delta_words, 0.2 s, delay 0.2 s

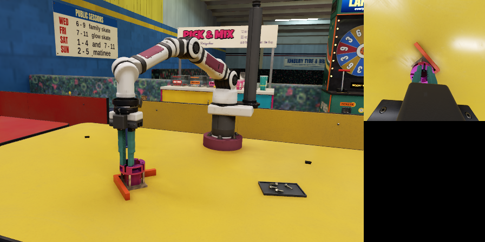R -146 259 706, 0 100 0, -95 0 31, 13. Camera 340, 0 20 98, 100 -2 0

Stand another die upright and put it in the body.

R left 39 up 17 away 26 tipnear 2 cw 3 open 4
